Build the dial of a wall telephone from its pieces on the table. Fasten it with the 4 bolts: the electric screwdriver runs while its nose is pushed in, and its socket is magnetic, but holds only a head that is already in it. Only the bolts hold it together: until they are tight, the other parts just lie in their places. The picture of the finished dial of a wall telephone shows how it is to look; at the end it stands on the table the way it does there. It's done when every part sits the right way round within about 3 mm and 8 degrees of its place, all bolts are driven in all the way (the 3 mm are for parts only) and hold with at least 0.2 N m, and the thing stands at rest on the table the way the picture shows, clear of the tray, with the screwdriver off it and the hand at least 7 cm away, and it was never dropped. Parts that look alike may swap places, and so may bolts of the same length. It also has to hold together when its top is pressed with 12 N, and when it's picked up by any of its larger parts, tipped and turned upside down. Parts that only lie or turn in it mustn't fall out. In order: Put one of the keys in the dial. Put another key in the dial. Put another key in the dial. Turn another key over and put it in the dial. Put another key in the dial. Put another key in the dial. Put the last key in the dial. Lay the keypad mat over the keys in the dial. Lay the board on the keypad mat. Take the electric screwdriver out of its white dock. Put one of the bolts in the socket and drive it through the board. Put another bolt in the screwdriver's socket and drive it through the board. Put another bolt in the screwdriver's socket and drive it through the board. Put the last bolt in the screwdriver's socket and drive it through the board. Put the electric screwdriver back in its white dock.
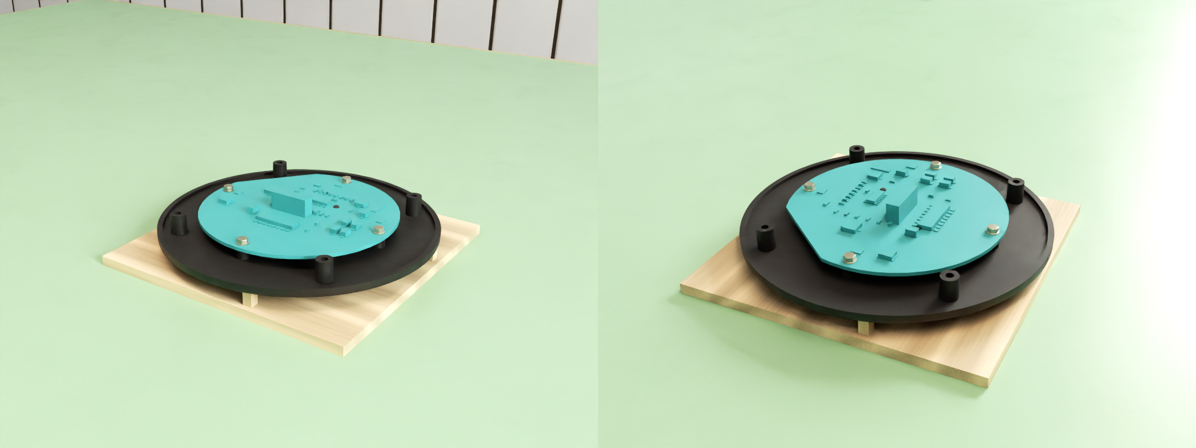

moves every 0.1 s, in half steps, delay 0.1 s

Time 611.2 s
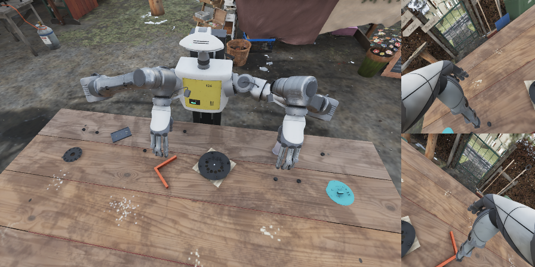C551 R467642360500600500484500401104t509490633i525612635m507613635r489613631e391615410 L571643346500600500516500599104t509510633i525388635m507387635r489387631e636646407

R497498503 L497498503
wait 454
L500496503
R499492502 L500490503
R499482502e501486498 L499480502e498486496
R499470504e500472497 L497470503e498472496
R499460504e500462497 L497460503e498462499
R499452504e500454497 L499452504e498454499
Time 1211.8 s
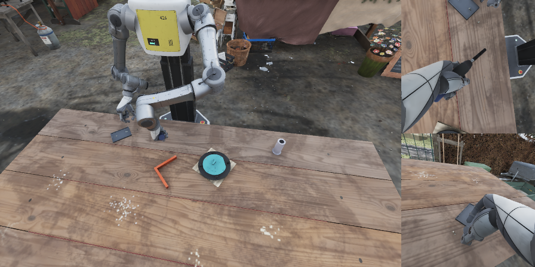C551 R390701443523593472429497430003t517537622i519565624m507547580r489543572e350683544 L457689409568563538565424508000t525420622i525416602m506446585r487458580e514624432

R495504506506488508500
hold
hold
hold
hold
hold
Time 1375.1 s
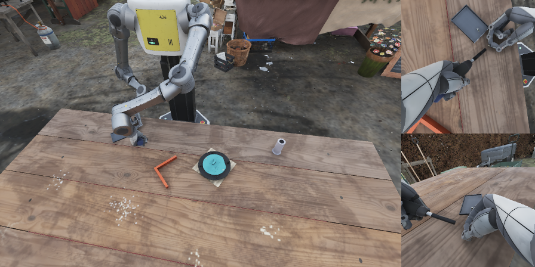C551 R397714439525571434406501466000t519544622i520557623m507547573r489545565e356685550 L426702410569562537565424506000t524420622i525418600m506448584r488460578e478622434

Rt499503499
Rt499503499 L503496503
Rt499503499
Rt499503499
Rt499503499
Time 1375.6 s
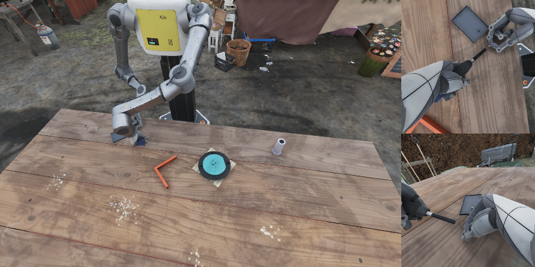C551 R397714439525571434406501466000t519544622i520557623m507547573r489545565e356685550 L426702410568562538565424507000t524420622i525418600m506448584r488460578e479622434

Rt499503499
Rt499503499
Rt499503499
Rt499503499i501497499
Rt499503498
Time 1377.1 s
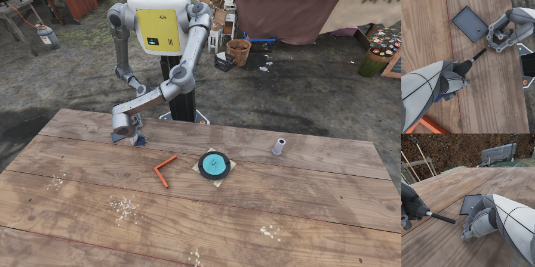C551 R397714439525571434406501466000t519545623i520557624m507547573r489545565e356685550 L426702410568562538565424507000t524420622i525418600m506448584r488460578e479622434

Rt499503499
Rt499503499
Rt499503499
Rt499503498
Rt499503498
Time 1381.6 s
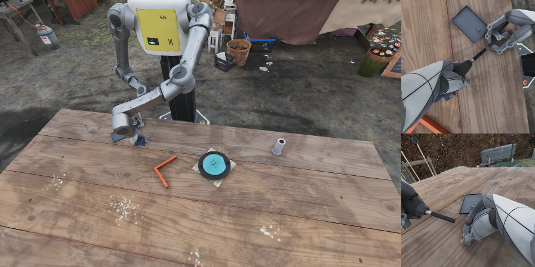C551 R397715439525571435406501466002t518538622i519564624m507547576r489544566e357685550 L426702410568562538565424507000t524420622i525418600m506448584r488460578e479622434

Rm500500502r500500506
Rm500500502r500500506
Rr500501506
R499498502r500501505
R500492500
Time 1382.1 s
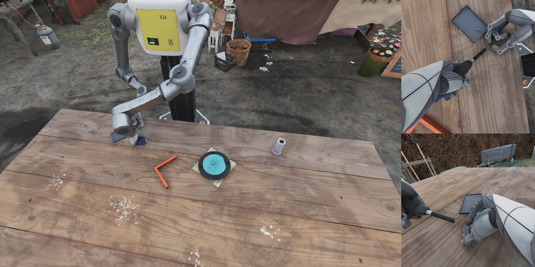C551 R397714439524571434406501466003t517537622i519565624m507547580r489542572e357685550 L426701410568562538565425507000t524420622i525418600m506448584r488460578e479622434

R500490500
Rr500500499
Rr500500496
hold
R502498501
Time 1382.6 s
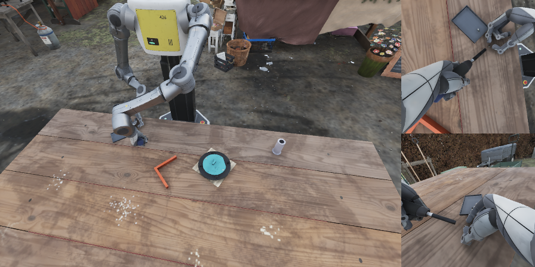C551 R397713439525571434406501466003t517537622i519565624m507547580r489544573e357685550 L426702410568562538565424507000t524420622i525418600m506448584r488460578e479622434

hold
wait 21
R500490503 L502490501500500500500
R497474503502498501500 L507478501
R493460505505492504500e481500488 L521464500
R488458505512484508500 L545456500e557472478
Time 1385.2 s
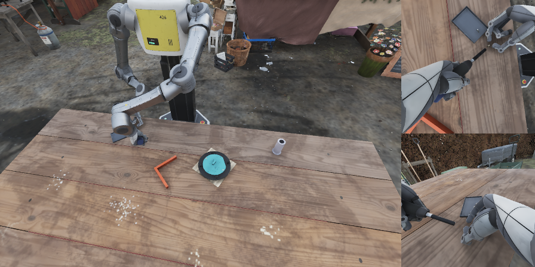C551 R396710439525572435407501464003t517537622i519565624m507547580r489544572e356685550 L427699410569562538565424506000t524420622i525418600m506448584r488460578e479621433

R488464505519478512500 L567456500
R488470505521476513500 L584464499
R489478506521474516500 L592476501
R490480505521474516500 L591482503
R490484505521474516500e456480456 L578486502
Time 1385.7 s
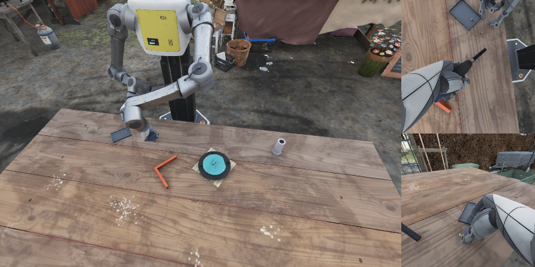C551 R393703441528584454416499446003t517537622i519565624m507547580r489544572e346681545 L446691409568562538565424507000t524420622i525418600m506448584r488460578e500615429

R488484505520474517500 L558490498
R488488505518474519500 L537496498e524492500
R489492506517474520500
R492496506514478518500
R493500505511484512500 L500496503
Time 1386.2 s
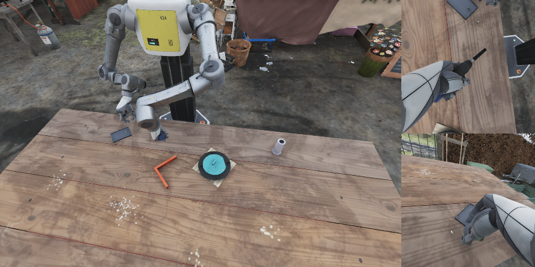C551 R390701443522594475431496427003t517537622i519565624m507547580r489544572e336676535 L457689409568562538565424507000t524420622i525418600m506448584r488460578e513613429

R495504503505490507500
R497502503
hold
R500498503500500500500
R502498501
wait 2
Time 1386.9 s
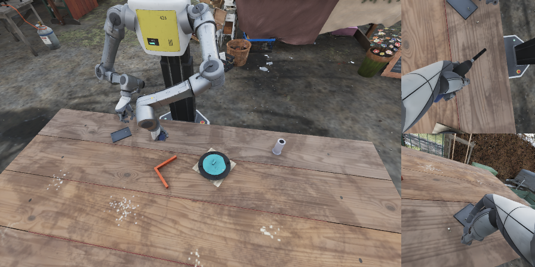C551 R388701444519596479436496423003t517537622i519565624m507547580r489544572e333674533 L457689409569562538565424506000t524420622i525418600m506448584r488460578e512613429

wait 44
R506504500500502500500
R514514493500504497500
R519524490497512495500
R522526490495520490500
R521524492492526488500e544526507
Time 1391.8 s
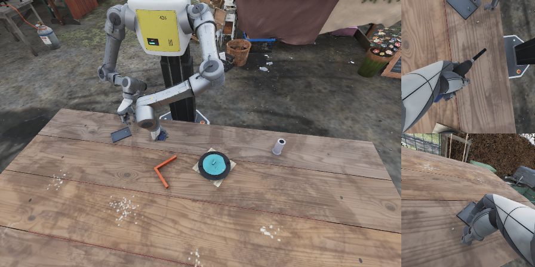C551 R391705442520595477431497427003t517537622i519565624m507547580r489544572e336676533 L457689409569562538565424506000t524420622i525418600m506448584r488460578e512613429

R518520495489530488500
R513518498489530488500
R510516498489530488500
R508514499486530488500e541518514
R510514501486530488500
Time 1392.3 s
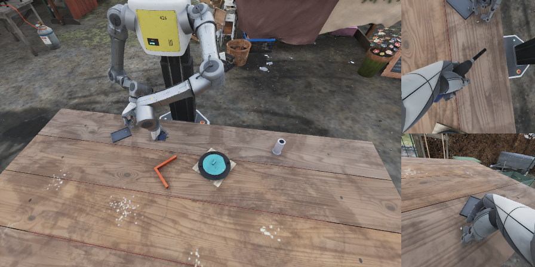C551 R395710440523591465416501446003t517537622i519565624m507547580r489544572e349682537 L457689409569562538565424506000t524420622i525418600m506448584r488460578e513613429

R508516499489524491500
R507518498491518495500
R506514500
R502510501498504499500
hold
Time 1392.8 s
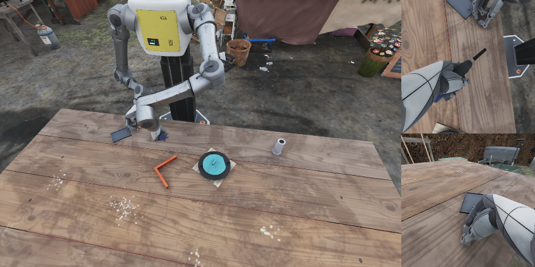C551 R397715439522585453407503462003t517537622i519565624m507547580r489544572e357686541 L457689409569562538565424506000t524420622i525418600m506448584r488460578e513613429

hold
Ri499501500
hold
hold
hold
hold
hold
hold
hold
Ri499501501
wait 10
Rt500502500i500499500
Rt501505500i501495500
hold
Rt501505500i501495500
Rt501505500i500495500
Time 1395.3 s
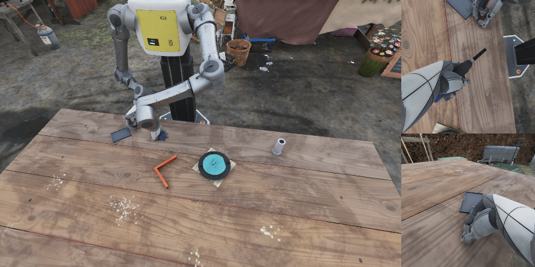C551 R397715439522585453407503463000t518541622i519561624m507547580r489544572e357686541 L457689409569562538565424506000t524420622i525418600m506448584r488460578e512613429

Ri500495500
Rt500502499i500498499r500500499
Rt500504498i501495497m500500497r500500497
Rt501506498i501494497
Rt501507498m500500496r500500497
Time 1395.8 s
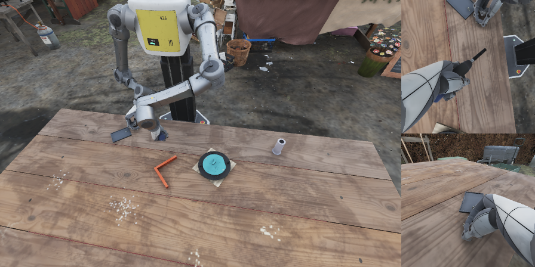C551 R397715439522585453407503463000t519544622i519557624m507547580r489544571e357686541 L457689409569562538565424506000t524420622i525418600m506448584r488460578e513613429

Rt501507498m500500497r500500497
Rt501507497m500500497r500500497
Rt501507497m500500497r500500497
Rt501507497m500500497r500500497
Rt501507497m500500497r500501497
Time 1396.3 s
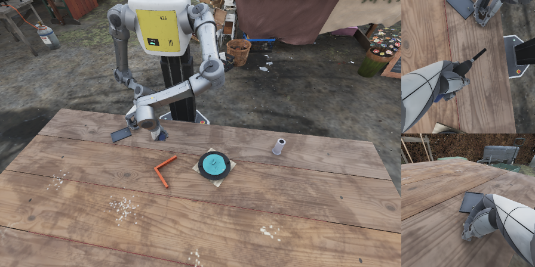C551 R397715439522585453407503463000t519545623i520556624m507547574r489544566e357686541 L457689409569562538565424506000t524420622i525418600m506448584r488460578e513613429

Rt501507497m500500497r500501497
Rt501507497m500500497r500501497
Rt501507497m500500497r500501498
Rt501507497m500501498
Rt501507497r500502499
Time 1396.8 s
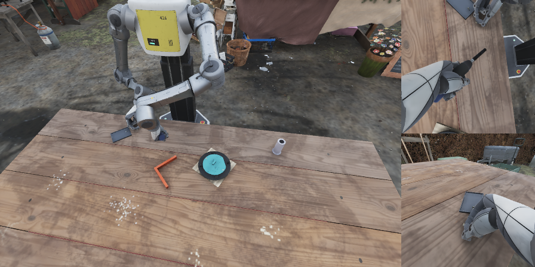C551 R397715439522585453407503463000t519545623i520556624m508547569r489545561e357686541 L457689409569562538565424506000t524420622i525418600m506448584r488460578e513613429

Rt501507497m499501499
Rt501507497
Rt501507497
Rt501507497
Rt501507497
Rt501507497
Rt501507497
Rt501507497
Rt501507497
Rt501507497
Rt501507497
Rt501507497i501495498
R499492502t501507497
R500486503t501507497
R502480501t501507497
R502480501t501507497
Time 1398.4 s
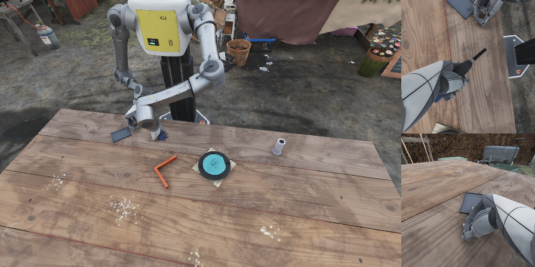C551 R396714439522585453407503463000t519545623i520556624m507548568r489547560e357686541 L457689409569562538565424506000t524420622i525418600m506448584r488460578e513613429

R502482501
R500486503
hold
Re494498492
hold
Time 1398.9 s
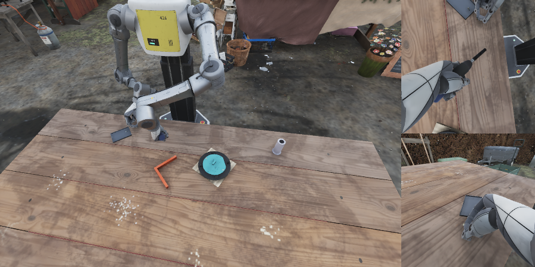C551 R397710439522585453407503463000t519545623i520556624m507548568r489547560e358686540 L457689409569562538565424506000t524420622i525418600m506448584r488460578e513613429

hold
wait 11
Rt501507496
Ri501496498
hold
hold
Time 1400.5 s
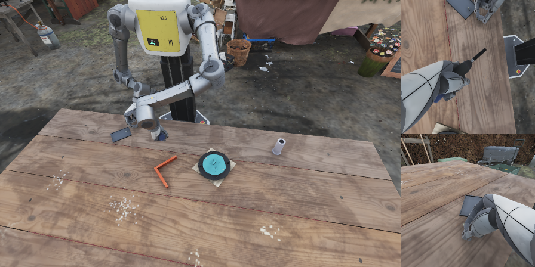C551 R397710439522585453407503463000t519545623i520556624m507548568r489547560e357686540 L457689409569562538565424506000t524420622i525418600m506448584r488460578e513613429

hold
hold
hold
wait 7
Ri500496498
hold
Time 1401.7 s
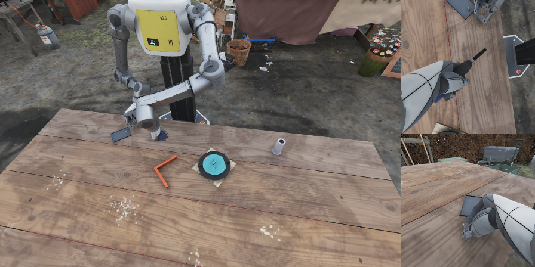C551 R397710439522585453407503463000t519545622i520556624m507548568r489547560e357686540 L457689409569562538565424506000t524420622i525418600m506448584r488460578e513613429

hold
hold
hold
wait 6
R502498501497500500500 L496488502
R500500503491502498500 L489472501
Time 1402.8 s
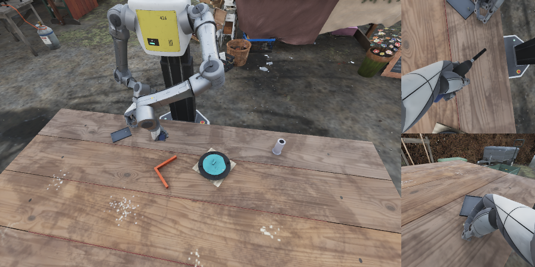C551 R397710439522585453407503463000t519545622i520556624m507548568r489547560e357686540 L457689409569562538565424506000t524420622i525418600m506448584r488460578e513613429

R499504504483502495500 L469466502
R500510506474502493500 L438478504500500503500
R500514506473504492500 L414502504
R499516507478504494500 L405528505503500503500
R500512506486502495500 L412550506502498504500
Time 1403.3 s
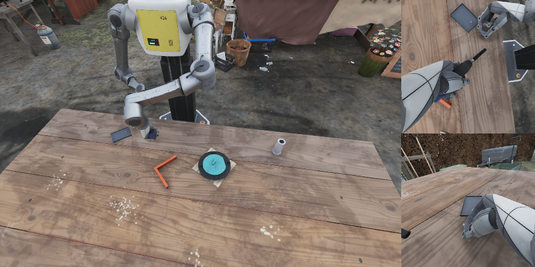C551 R397712439524574438406501465000t519545622i520556624m507548568r489547560e356685546 L442686409568562539565425506000t524420622i525418600m506448584r488460578e502612428

L425566506502498504500
L445566505
R502498501 L468558503e442528521
L489540501
L497518500
